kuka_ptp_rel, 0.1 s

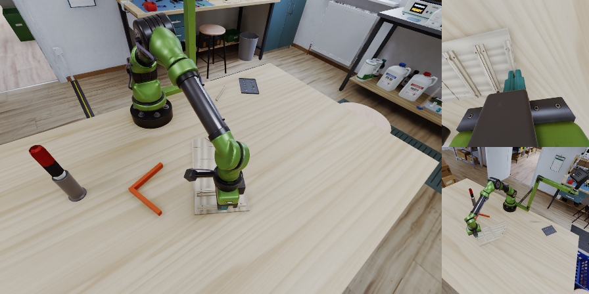R joints 7 47 10 76 -28 68 -74, 522 -13 51, 1 -1 -100, 87 -50 2, 3. Camera 703 -203 584, -50 44 -74, 59 80 8

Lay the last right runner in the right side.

PTP_REL {A1 0.30, A2 0.72, A3 0.26, A4 -0.28, A5 0.15, A6 -0.11, A7 -0.68}
GRIP(0.4)
